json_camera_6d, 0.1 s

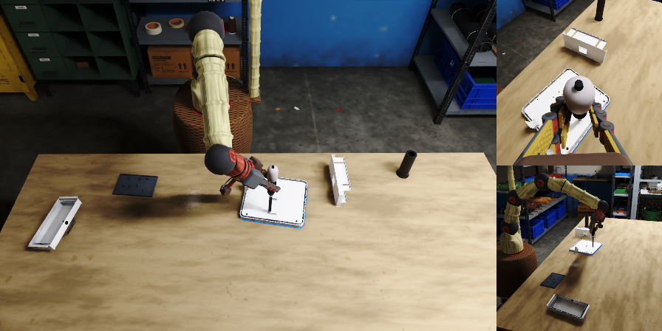R 74 60 1232, 53 27 80, 55 61 -57, 29. Base. Camera 1893, 0 -66 -75
{"arm": {"position": [0.074, 0.060, 1.232], "rotation": [0.648, -0.740, -0.178, 0.546, 0.615, -0.569], "gripper": 0.029}, "base": [0.000, 0.000, 0.000]}

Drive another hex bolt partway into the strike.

{"arm": {"position": [0.073, 0.060, 1.234], "rotation": [0.649, -0.740, -0.177, 0.545, 0.614, -0.570], "gripper": 0.000}, "base": [0.000, 0.000, 0.000]}
